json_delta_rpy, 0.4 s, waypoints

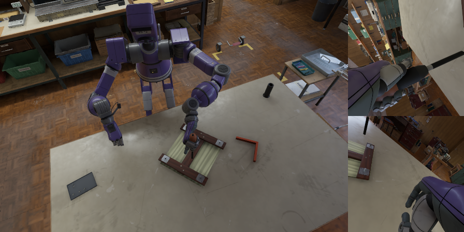R 559 -212 172, 0 -1 -100, 94 35 0, 5, tips 17 33 107, 18 61 108, 6 44 74, -10 40 66. L 729 192 272, 76 54 -35, -55 83 9, 0, tips 65 -96 79, 21 -29 72, 5 -26 64, -11 -25 58. Base. Camera 1161 64 1119, -61 3 -79, 11 99 -5

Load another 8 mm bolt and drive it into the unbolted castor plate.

{"right": {"position": {"x": 0.0, "y": -0.1, "z": 0.7}, "rotation": {"roll": 0.0, "pitch": -0.1, "yaw": 0.0}, "thumb": {"thumb_x": 0.1, "thumb_y": 0.5, "thumb_z": 0.1}, "index": {"index_x": -0.1, "index_y": 0.0, "index_z": 0.2}, "middle": {"middle_x": 0.2, "middle_y": 0.1, "middle_z": -0.2}, "ring": {"ring_x": 0.0, "ring_y": 0.0, "ring_z": 0.1}}, "left": {"position": {"x": 73.7, "y": 48.9, "z": -39.7}, "rotation": {"roll": -0.1, "pitch": 0.2, "yaw": 9.7}, "thumb": {"thumb_x": -1.0, "thumb_y": -0.8, "thumb_z": 0.8}, "index": {"index_x": 0.0, "index_y": -0.1, "index_z": -3.5}, "middle": {"middle_x": 0.3, "middle_y": -3.3, "middle_z": -3.9}, "ring": {"ring_x": -0.1, "ring_y": -3.2, "ring_z": -4.3}}, "base": {"forward": 0.0, "left": -0.1, "turn_left": 0.0}}
